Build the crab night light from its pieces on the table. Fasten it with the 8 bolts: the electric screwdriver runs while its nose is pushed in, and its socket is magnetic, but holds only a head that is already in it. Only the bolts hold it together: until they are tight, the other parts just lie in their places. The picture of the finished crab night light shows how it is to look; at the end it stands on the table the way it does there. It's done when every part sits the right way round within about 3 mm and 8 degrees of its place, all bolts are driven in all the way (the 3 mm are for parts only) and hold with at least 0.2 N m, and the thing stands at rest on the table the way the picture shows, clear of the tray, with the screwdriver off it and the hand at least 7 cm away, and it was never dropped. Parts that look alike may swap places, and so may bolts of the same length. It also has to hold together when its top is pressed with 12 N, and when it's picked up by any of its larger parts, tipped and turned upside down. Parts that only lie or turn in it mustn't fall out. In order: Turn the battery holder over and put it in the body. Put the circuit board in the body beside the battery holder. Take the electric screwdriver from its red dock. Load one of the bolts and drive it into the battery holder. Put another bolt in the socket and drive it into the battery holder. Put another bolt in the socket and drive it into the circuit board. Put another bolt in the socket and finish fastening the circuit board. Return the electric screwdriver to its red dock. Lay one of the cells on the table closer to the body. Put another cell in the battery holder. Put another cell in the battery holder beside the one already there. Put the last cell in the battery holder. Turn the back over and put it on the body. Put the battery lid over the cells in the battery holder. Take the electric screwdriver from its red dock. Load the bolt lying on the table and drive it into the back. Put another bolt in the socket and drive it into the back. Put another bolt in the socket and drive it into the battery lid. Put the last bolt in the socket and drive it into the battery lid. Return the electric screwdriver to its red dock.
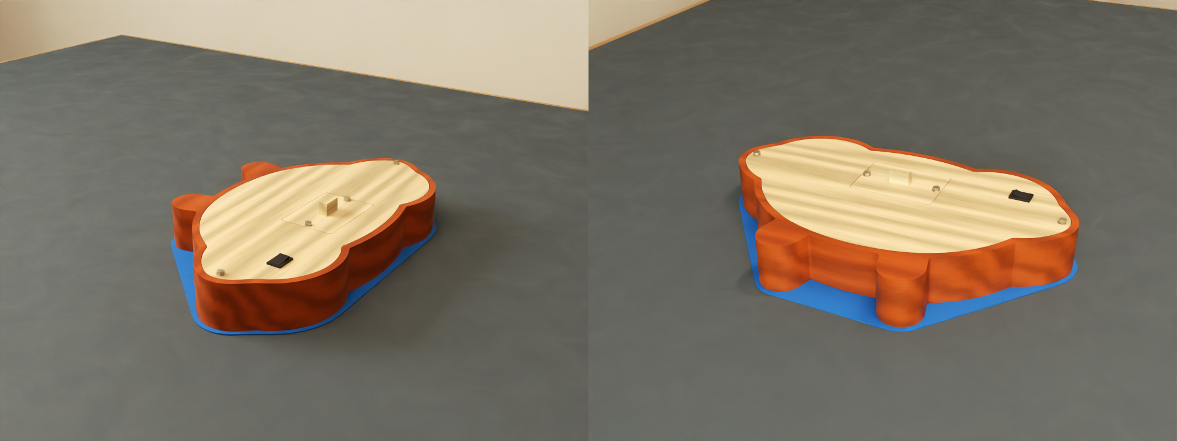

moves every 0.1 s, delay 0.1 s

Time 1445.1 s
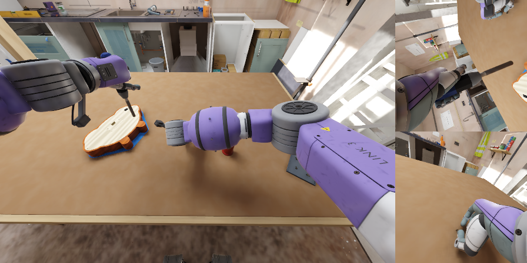C550 R490620345485597519559494580004t518534606i518561608m506543574r490540566e552552299 L434550351446533577417496444000t564403579i521460584m505465574r489467567e380526257 E500550

R500497502500482497500
R500497502500482498500e512489502
R499497501499483498500
R499496500499483497500
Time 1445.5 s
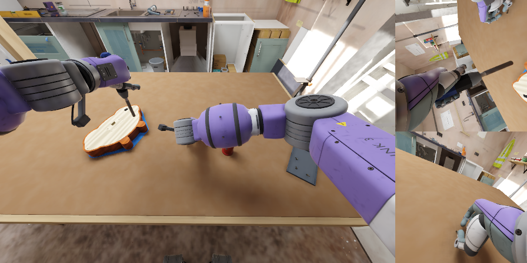C550 R490618346485598513532492594003t518533606i518560608m506543574r490540566e558548300 L434550351446533577417496444000t564403579i521460584m505465574r489467567e380526257 E500550

R500497501499482497500
R500497501500482497500
R500497501500483497500e509489500
R499497501499482497500
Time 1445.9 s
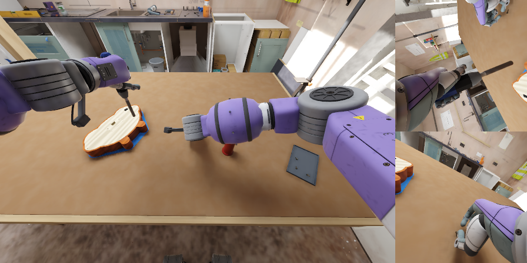C550 R489617346487599509506492600003t518533606i518560608m506543574r490540566e563545300 L434550351446533577417496444000t564403579i521460584m505465574r489467567e380526257 E500550

R499497501499482497500
R500497501499483497500
R500496501500482498500e506487501
R500497501500482498500
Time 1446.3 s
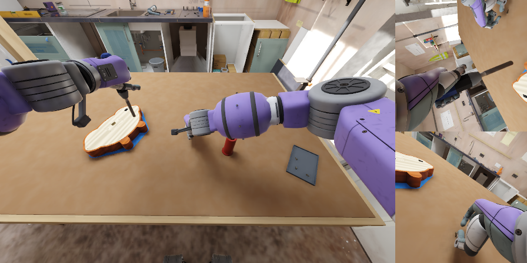C550 R493612346491599505479493598003t518533606i518560608m506543574r490540566e570537299 L438547351446533578417496444000t564403579i521460584m505465574r489467567e384522257 E500550

R499496501499482497500
R499496501499483497500
R499497501499483497500
R500497501499482497500
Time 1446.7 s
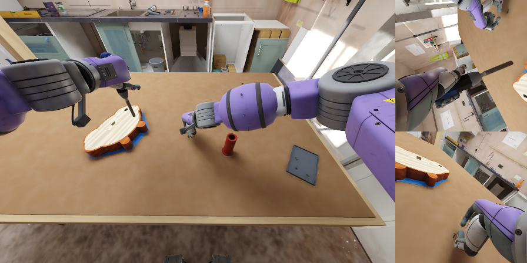C550 R493611346493600502456495590003t518533606i518560608m506543574r490540566e571531299 L438546351446533578417496444000t564403579i521460584m505465574r489467567e384522257 E500550

R500497501500482497500e492480503
R500497501500483497500e491481503
R499497501499483497500e493488502
R499497501499482498500e497496500
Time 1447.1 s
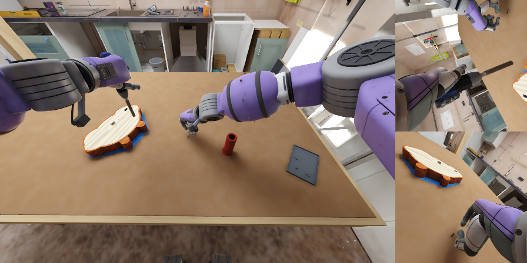C550 R489613347498600500431499573003t518533606i518560608m506543574r490540566e564527301 L434550351446533577417496444000t564403579i521460584m505465574r489467567e380526257 E500550

R500497502500482499500e502506499
R500498502500482500500
R499501500500482500500
R499499501500482500500
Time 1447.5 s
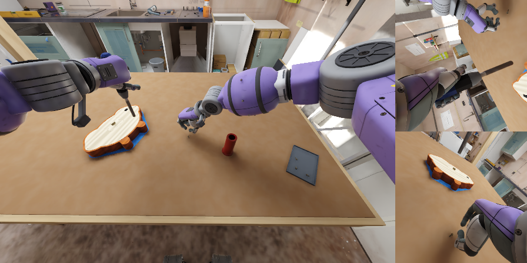C550 R493609348500600500417501555003t518533606i518560608m506543574r490540566e568525300 L438546351446533578417496444000t564403579i521460584m505465574r489467567e384522257 E500550

R499499501500481500500
R500499502500481500500
R500499502500482500500
R499499501500482500500
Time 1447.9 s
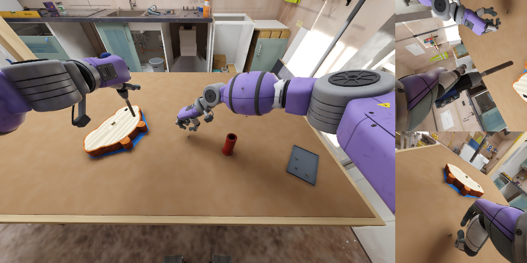C550 R492608348500600499405500530003t518533606i518560608m506543574r490540566e569535299 L438546351446533578417496444000t564403579i521460584m505465574r489467567e384522257 E500550

R499499501501482500500
R499499502501482500500
R499500502500483500500
R500504501500487500500
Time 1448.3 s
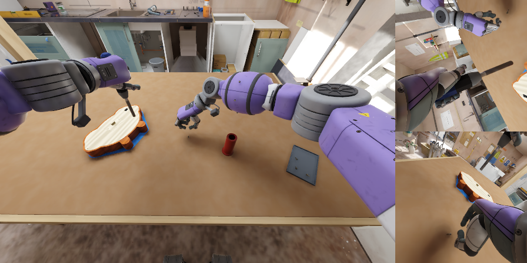C550 R492608349500600500400500501003t518533606i518560608m506543574r490540566e564540299 L438546351446533578417496444000t564403579i521460584m505465574r489467567e384522257 E500550

R500510501500492500500
R499515501
R499517501e490506499
R500513501
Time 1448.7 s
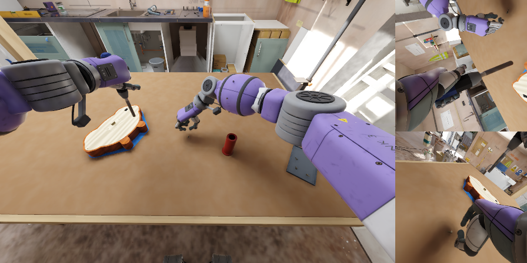C550 R491612349500600499401499487003t518533606i518560608m506543574r490540566e557544299 L438546351446533578417496444000t564403579i521460584m505465574r489467567e384522257 E500550

hold
hold
hold
hold
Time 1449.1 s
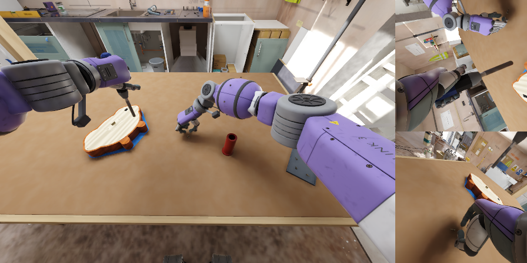C550 R491615349500600500401500487003t518533606i518560608m506543574r490540566e556545299 L438546351446533578417496444000t564403579i521460584m505465574r489467567e384522257 E500550

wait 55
R500503497500499500500
R501506492
R501508491500499500500
R501509494500499500500
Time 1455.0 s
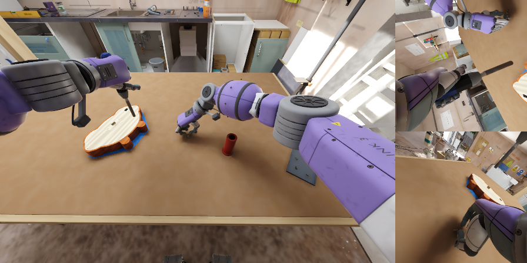C550 R492617347500600500401500486003t518533606i518560608m506543574r490540566e557546299 L438547351446533578417496444000t564403579i521460584m505465574r489467567e384522257 E500550

R501509497
R501508499
R500506499
hold
